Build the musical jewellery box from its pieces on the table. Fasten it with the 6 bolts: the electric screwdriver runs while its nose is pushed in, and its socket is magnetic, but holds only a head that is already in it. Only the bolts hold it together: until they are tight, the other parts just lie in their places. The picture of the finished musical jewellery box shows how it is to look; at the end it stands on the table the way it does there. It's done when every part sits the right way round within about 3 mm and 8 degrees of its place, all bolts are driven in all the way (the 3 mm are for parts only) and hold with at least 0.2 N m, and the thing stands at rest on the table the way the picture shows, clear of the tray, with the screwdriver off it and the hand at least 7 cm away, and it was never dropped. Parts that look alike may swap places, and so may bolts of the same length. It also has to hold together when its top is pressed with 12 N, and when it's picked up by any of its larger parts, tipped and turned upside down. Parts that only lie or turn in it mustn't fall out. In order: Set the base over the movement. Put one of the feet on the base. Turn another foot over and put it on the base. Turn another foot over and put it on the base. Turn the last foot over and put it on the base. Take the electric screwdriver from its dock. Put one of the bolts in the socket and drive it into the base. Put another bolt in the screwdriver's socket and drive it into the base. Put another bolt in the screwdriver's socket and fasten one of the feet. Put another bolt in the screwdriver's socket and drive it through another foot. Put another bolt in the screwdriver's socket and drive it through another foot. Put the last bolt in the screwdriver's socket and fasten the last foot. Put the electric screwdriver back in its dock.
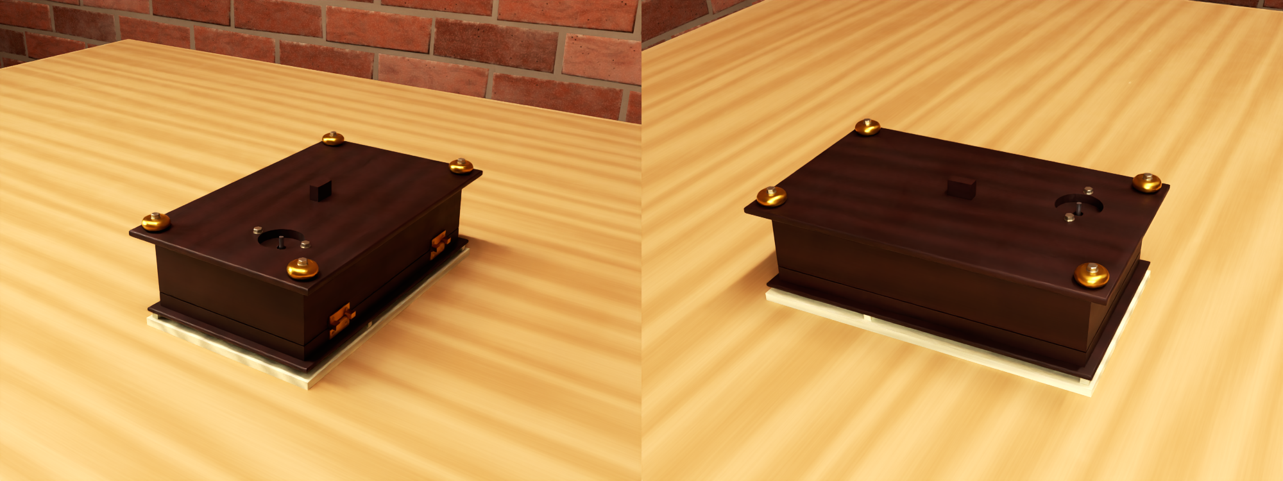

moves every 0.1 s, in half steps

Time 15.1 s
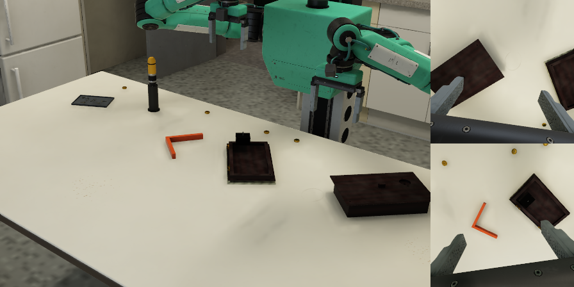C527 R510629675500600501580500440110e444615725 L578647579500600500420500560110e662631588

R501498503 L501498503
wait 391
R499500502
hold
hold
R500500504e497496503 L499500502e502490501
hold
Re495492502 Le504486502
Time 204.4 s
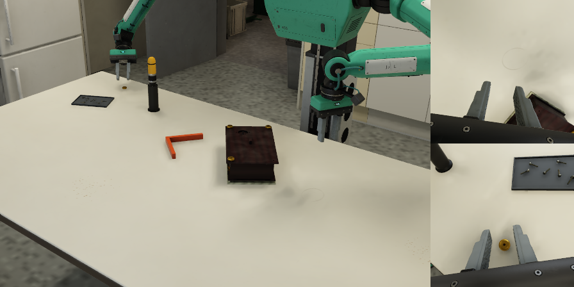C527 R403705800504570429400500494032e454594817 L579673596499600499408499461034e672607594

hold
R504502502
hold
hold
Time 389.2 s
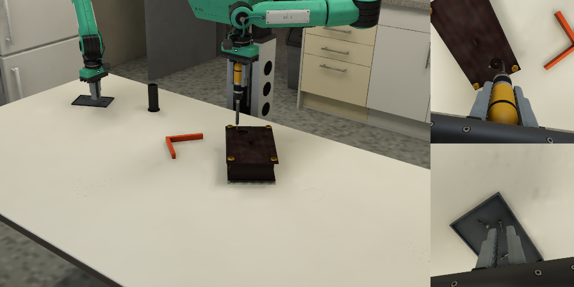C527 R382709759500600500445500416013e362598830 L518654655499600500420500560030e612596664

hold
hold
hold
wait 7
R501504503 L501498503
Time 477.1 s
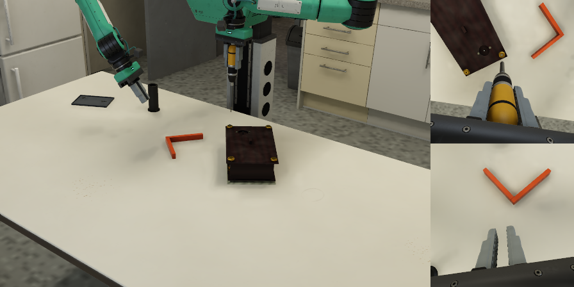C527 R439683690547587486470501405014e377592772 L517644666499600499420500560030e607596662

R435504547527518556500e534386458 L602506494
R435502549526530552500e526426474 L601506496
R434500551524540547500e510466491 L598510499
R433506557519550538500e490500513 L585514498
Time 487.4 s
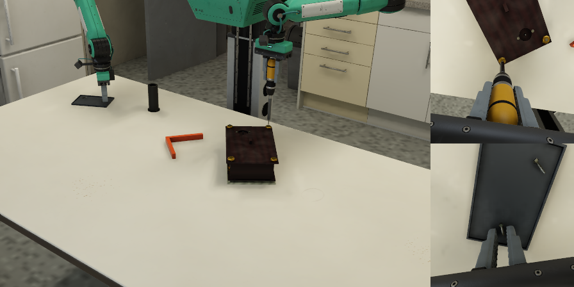C527 R389714763500600500477500597014e362602832 L545654664499600499420500560030e636589684

R500508504 L501502503
R500504504 L501504503
R501500503 L499506502
L499506502
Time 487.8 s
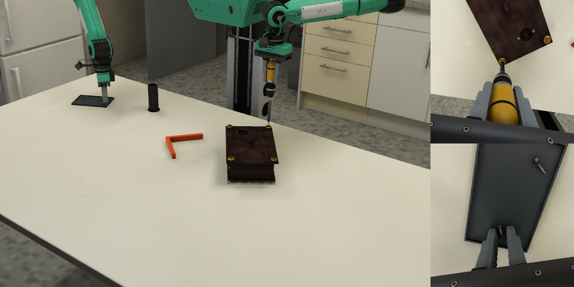C527 R389715764500600500477500597014e362603832 L545656664499600499420500560030e636589684

L500506500
hold
L501498503
R501498503500502500486
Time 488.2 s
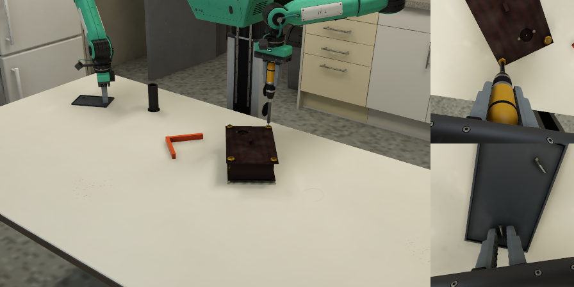C527 R389715764500600500477500597012e362603832 L545657664499600499420500560030e636589684

hold
hold
hold
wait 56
R500496500
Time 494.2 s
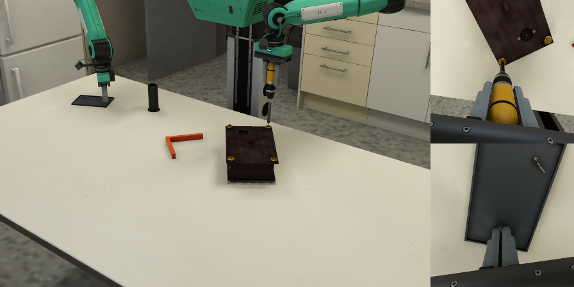C527 R389715764500600501478499597001e362603832 L545657664499600499420500560030e636589684

R502482501498496499500
R506466496497492497500 L498498504
R522454477496480490500 L500502504
R540448454492466482500 L500504504
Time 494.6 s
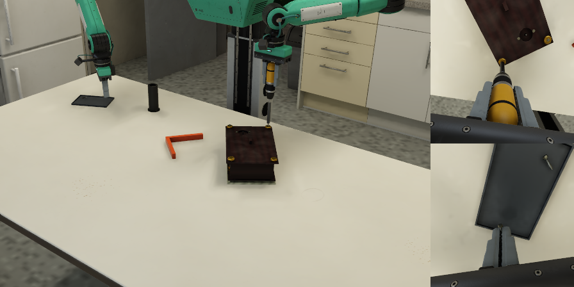C527 R393707760506600498467504594001e362600833 L545658664499600499420500560030e636589684

R554452436488456478500e495486459 L501506503
R564464427485450474500 L501506503e497508497
R568470428481446473500 L503506503
R565474431476444473500 L503508503
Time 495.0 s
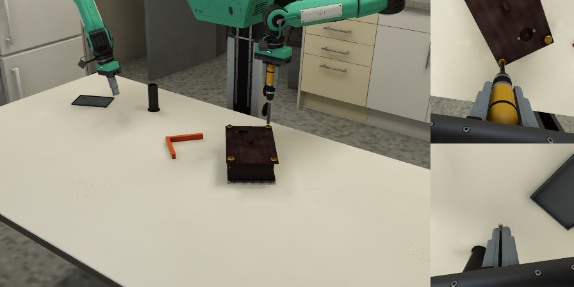C527 R406699744527596492436524573001e361598824 L545659664499600499420500560030e636590684

R558482437472446473500 L501510503
R554482438468446474500
R552482441464448477500
R551480445462450478500 L502506501
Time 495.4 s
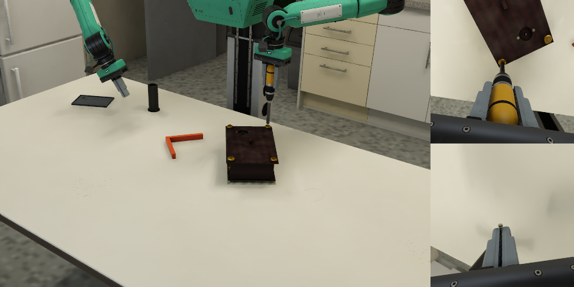C527 R418695731549586485421551534001e363604817 L545659664499600500420499560030e636590684

R550482447460452477500
R548484446457454478500 L500506500
R545486447454456479500 L500506500
R543484448452458480500
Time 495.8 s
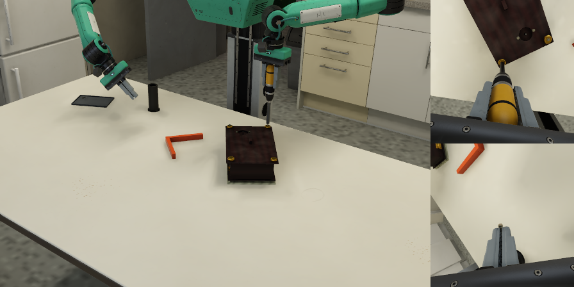C527 R428692719568571480427567488001e366615813 L545659664499600500420499560030e635590683

R543484448449460481500
R545484449447464483500
R547484448444468484500
R548484446442470483500 L502508501
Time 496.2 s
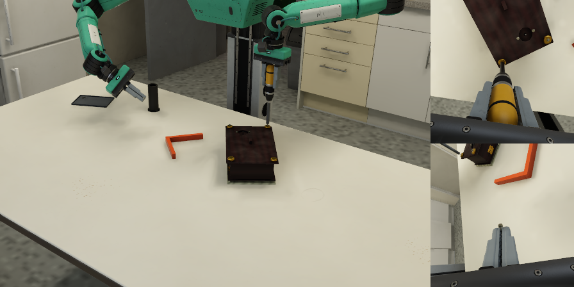C527 R438689707582551475445561443001e372629808 L544659664499600500420499561030e635590683

R556484443440472482500
R562484439440476484500
R565484431439480486500
R566482428439484486500
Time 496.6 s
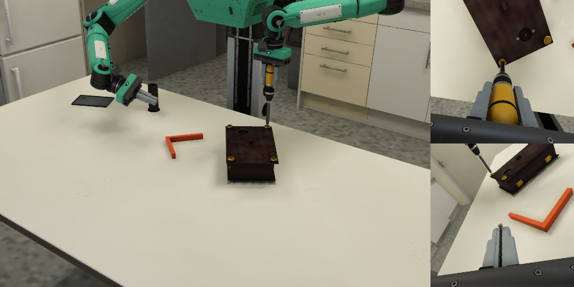C527 R451685692592528472464533413001e383645798 L544659664499600500420499560030e635590683

R567480426441488487500e572552434 L504510502
R563482426446490489500
R562484432461494490500
R561488441476498495500
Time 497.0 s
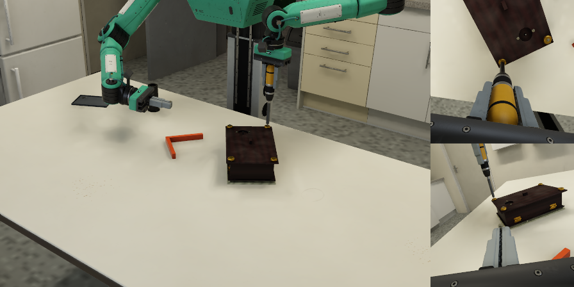C527 R465682676595510472471503404001e399655784 L545659664499600500420499561030e635590683

R550492456488500497500 L502510501
R535496471
R517498485
hold
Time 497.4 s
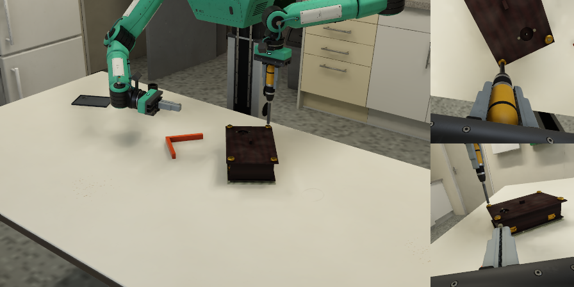C527 R471681670595509471471500404001e406656777 L545659664500600500420500560030e635590683

hold
hold
hold
hold
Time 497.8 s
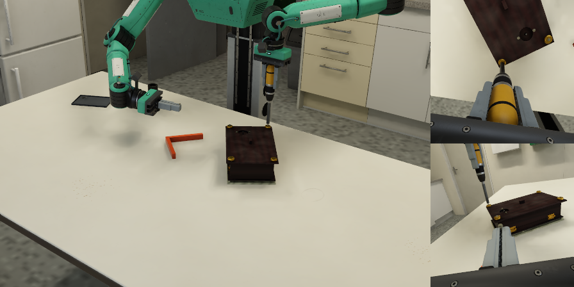C527 R471681671595509471471500404001e406656777 L545659664499600500420500561030e635590683

hold
hold
hold
L502510501
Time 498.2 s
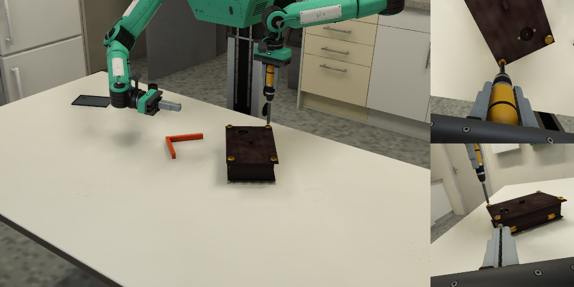C527 R471681671595509471471500404001e406656777 L545659664500600500420500560030e635590683

hold
hold
L499512502
hold
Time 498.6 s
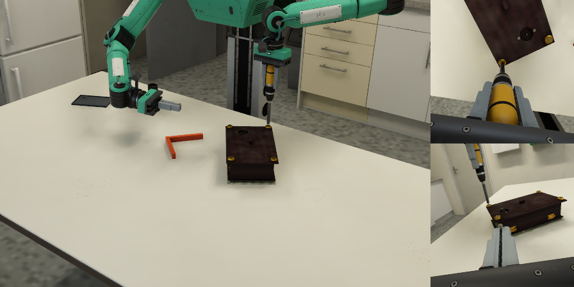C527 R471681671595509471471500404001e406656777 L545659664500600500420500561030e635590683

L499514502
hold
L502514501
hold
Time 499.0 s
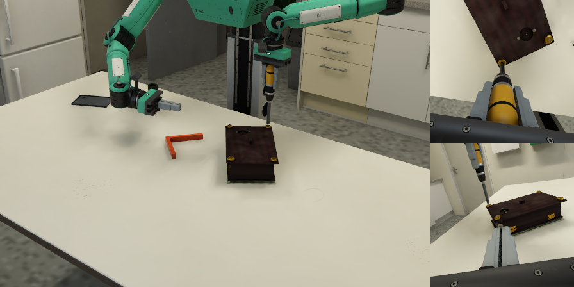C527 R471681671595509471471500404001e406656776 L545660664499600500420500561030e635590683

hold
hold
hold
L499514502
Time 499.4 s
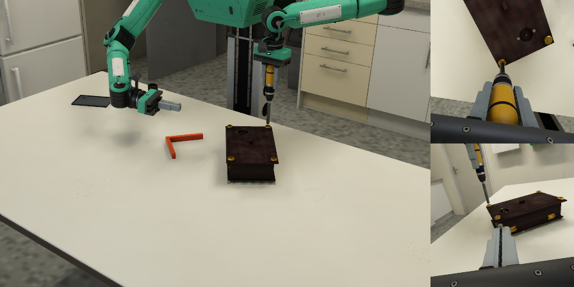C527 R471681671595509471471500404001e406656776 L545660664499600500420499561030e635590683

L501516503
hold
hold
hold
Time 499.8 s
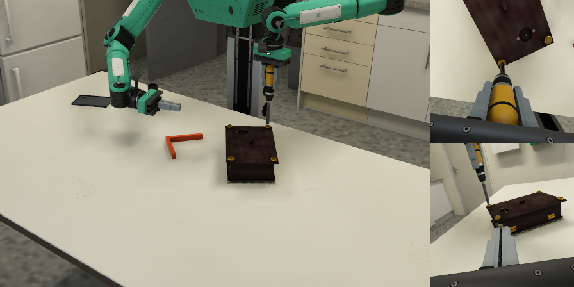C527 R471681671595509471471500404001e406656776 L544660664499600500420500561030e635590683

hold
hold
hold
hold
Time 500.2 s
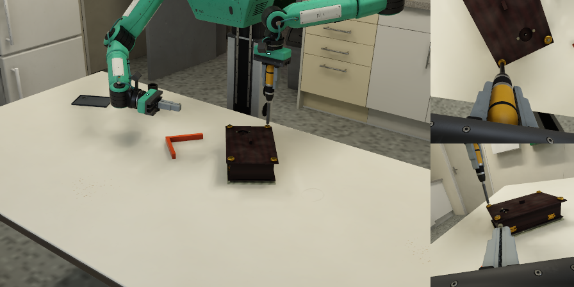C527 R471681671595509471471500404001e406656776 L544660664499600500420500561030e635590683

hold
hold
hold
hold
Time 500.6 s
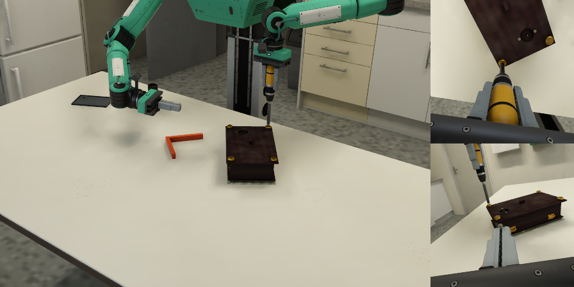C527 R471681670595509471471500404001e406656776 L545660664500600499420500560030e635590683

hold
hold
hold
hold
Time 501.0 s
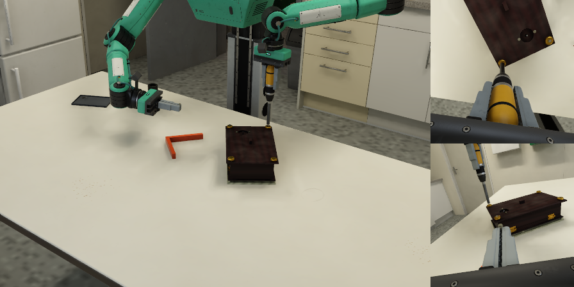C527 R471681671595509471471500404001e406656776 L545660664500600499420500560030e635590683

hold
hold
L502508505
L502504505
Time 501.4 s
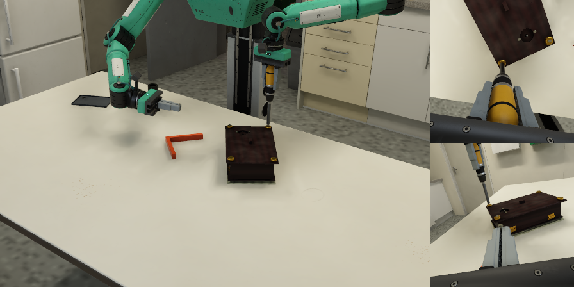C527 R471681670595509471471500404001e406656777 L545660664499600499420500560030e635590683

L502498505
L500494504
L500492504
L500490504
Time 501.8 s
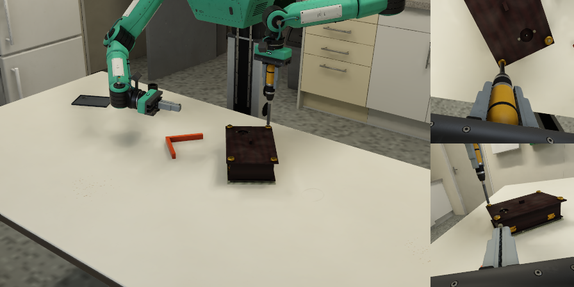C527 R471681670595509471471501404001e406656777 L545659664499600499420500560030e635590683

L500484504
L498480504
hold
L499494502
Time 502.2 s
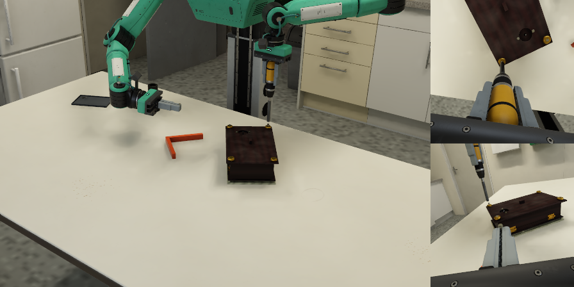C527 R471681670595509471471500404001e406656777 L545657664499600499420500560030e635590684

hold
hold
hold
hold
hold
hold
hold
hold
hold
hold
hold
hold
hold
hold
L498496504
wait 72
L499498502
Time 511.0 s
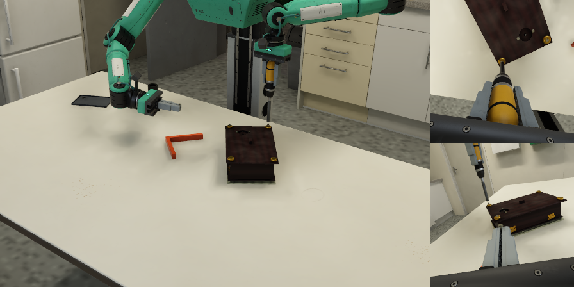C527 R471681670595509471471500404001e406656777 L545657664499600499420500560030e635590684

hold
L499500502
L499502502
L499502502
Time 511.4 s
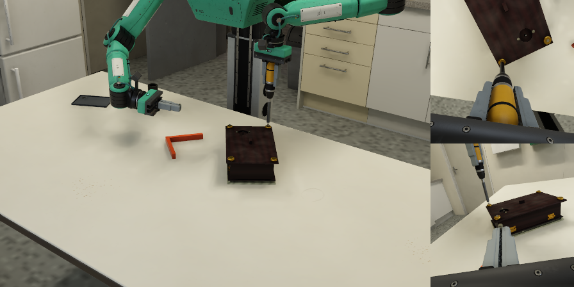C527 R471681670595509471471500404001e406656777 L545658664499600499420500560030e635590683

L500502504
L500500504
hold
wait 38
L500498500
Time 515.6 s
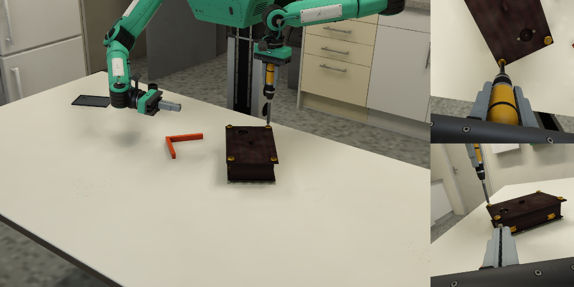C527 R471681670595509471471500404001e406656777 L545658664499600499420500560030e635590683

hold
L501500503
L500500504
L500502504
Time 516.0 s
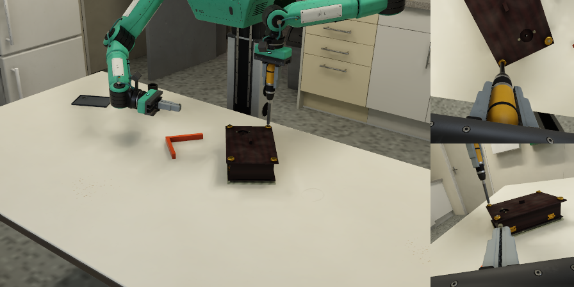C527 R471681670595509471471500404001e406656777 L545659664499600499420500560030e635590683

L499506502
L499506502
L499506502
L501508503
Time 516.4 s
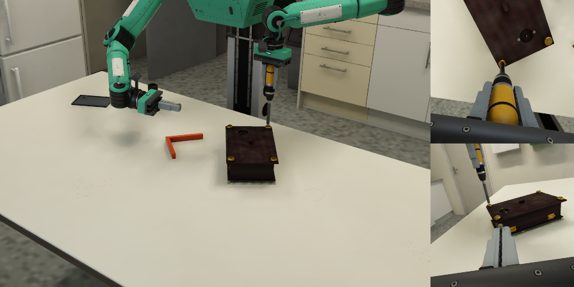C527 R471681670595509471471500404001e406656777 L544659664499600499420499561030e635590683

hold
L504506502
L503508499
L498508499
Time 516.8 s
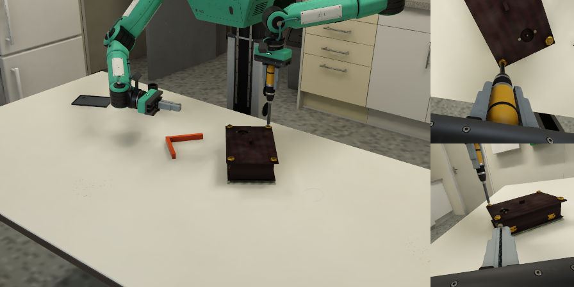C527 R471681671595509471471500404001e406656777 L545660663499600499420500560030e635590683

hold
hold
L504510500
hold
